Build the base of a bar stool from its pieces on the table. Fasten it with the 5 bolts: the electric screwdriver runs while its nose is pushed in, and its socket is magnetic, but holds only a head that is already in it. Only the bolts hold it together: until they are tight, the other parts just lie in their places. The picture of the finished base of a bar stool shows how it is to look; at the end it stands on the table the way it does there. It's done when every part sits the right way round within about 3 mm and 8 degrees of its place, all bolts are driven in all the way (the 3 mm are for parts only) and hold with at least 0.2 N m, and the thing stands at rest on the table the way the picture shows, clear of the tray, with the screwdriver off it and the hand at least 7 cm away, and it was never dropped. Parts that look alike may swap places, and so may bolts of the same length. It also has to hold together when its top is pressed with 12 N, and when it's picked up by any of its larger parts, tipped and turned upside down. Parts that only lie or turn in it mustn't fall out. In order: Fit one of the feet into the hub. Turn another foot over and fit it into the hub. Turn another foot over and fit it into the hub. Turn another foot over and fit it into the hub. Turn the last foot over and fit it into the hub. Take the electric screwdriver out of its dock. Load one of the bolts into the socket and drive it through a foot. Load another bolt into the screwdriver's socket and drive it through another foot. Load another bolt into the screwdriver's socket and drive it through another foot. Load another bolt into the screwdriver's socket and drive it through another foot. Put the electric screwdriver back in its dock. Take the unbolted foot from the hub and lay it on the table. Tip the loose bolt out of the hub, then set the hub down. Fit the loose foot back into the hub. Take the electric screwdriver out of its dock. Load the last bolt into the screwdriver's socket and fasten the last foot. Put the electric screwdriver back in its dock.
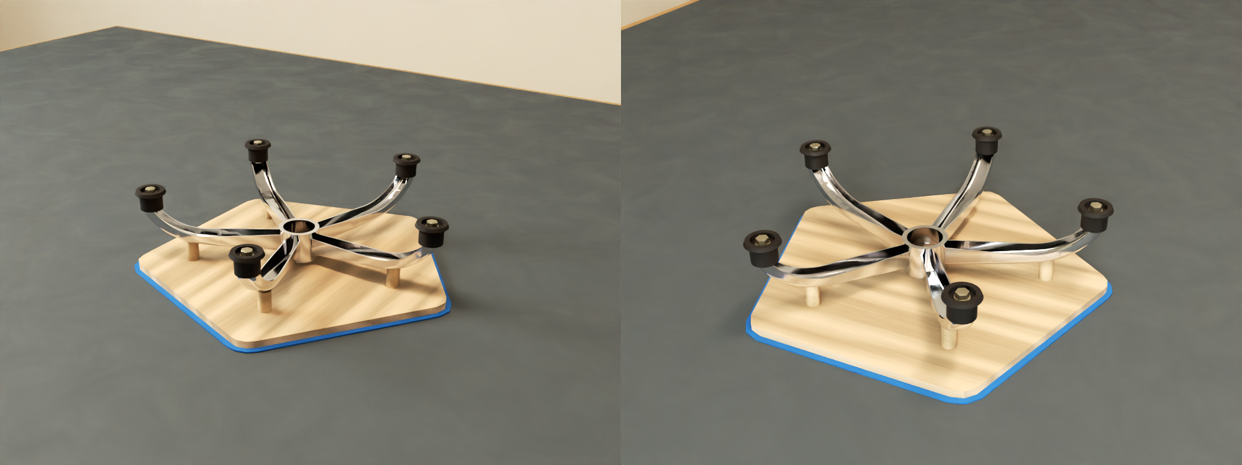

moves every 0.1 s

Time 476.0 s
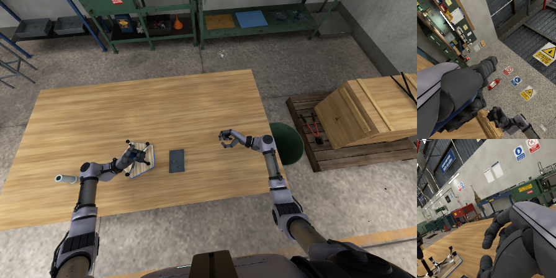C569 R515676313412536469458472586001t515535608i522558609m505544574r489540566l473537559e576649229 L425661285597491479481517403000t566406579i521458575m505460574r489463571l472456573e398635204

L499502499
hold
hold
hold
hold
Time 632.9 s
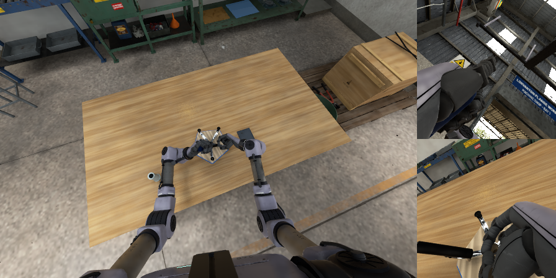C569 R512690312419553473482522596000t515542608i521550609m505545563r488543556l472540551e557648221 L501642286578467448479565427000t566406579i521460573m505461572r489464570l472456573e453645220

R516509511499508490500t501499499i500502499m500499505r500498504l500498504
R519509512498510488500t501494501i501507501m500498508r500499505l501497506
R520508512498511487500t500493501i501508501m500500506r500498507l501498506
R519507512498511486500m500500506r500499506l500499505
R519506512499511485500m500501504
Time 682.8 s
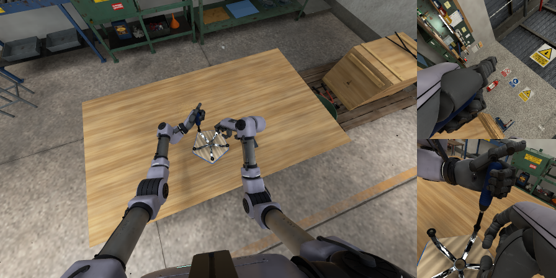C569 R515675323473594479434498575002t515534608i522559609m505544574r489540566l473537559e544644237 L498657342599491494496519402000t566405579i521460573m505461573r489464571l472456573e447632249

hold
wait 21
R500500500500499500500 L499502498
R500499500501498500500 L499500498
R500497499502495500500 L499495496
R499495498503491500500 L499490494501501499500
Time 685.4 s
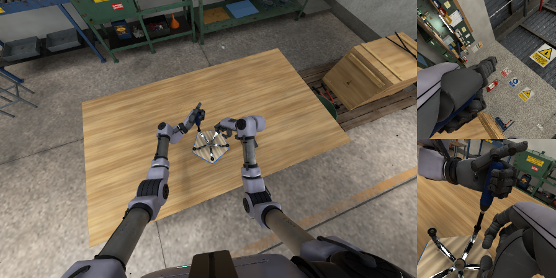C569 R515675323473594479432497574002t515534608i522559609m505544574r489540566l473537559e544644238 L498657342599491494496519402000t566405579i521460573m505461573r489464571l472456573e447633247

R499494498504487500500 L500484488503503497500
R499494500505484500500 L501480481505505496500i500499495
R500497500506482500500 L502482470508507494500
R500499499506482500500 L501483462510508492500
R499501499506482500500 L501485457511509491500
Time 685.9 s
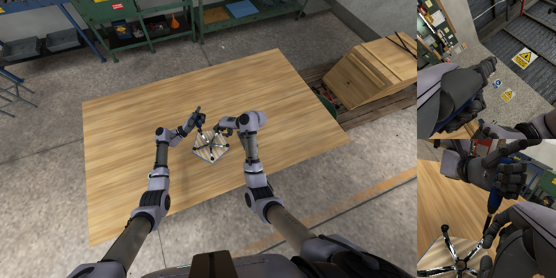C569 R515673323480596482414491550002t515534608i522559609m505544574r489540566l473537559e546642243 L498647328597483484489530405000t566405579i521460573m505461572r489464570l472457573e448639237

R499505499506482500500 L502487454511510490500m500498494
R500510499506483500500 L504490454511510490500
R501514499506483500500 L506493455512510490500
R501519499506482499500 L506497456512510490500
R499522501506482499500 L505500456512511490500
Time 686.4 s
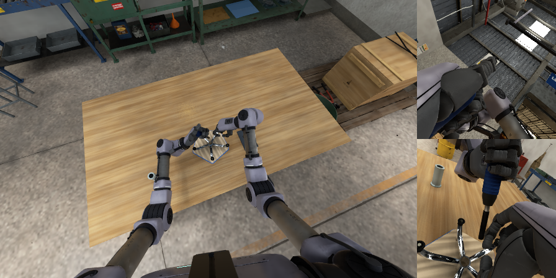C569 R515679322486598487402488517002t515534608i522559609m505544574r489540566l473537559e547640248 L500642303588471463482551416000t566405579i521460573m505461572r489464570l472457573e450644226

R498525501506483500500 L503501459511510491500
R498528499506483500500 L502502464509508492500
R500529498506484500500 L502502471507507494500
R500526498505486500500 L502502483505505496500
R500519500504489499500 L501501493
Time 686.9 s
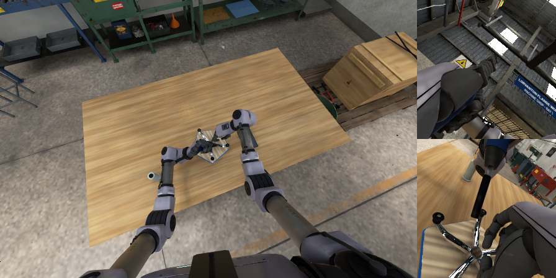C569 R515693322489599493402488487002t515534608i522559609m505544574r489540566l473537559e545637253 L501643286579467448479565427000t566405579i521460573m505462572r489464570l472457573e453645221

R500510500502493499500 L500500498
R500504500
L500500500501500500500
hold
hold
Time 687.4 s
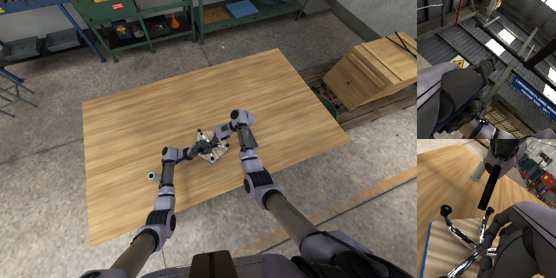C569 R515696322490599494403489480002t515534608i522559609m505544574r489540566l473537559e545636255 L500644285578467447479566427000t566405579i521460573m505462572r489464570l472457573e453645221

hold
hold
B500494503
B500483507
B499470513
B499459518
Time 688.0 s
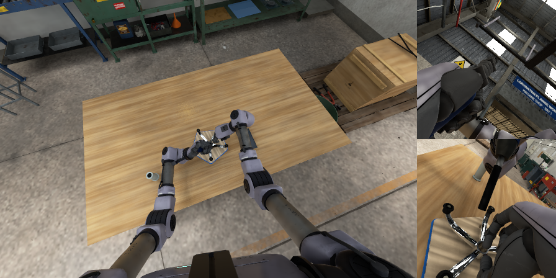C569 R519702323490599494403489479002t515534608i522559609m505544574r489540566l473537559e550642257 L505650287579467449480565427000t566405579i521460573m505462572r489464570l472457573e459652222

B499450522
B499443525
B499437528
B500434529
B500433530
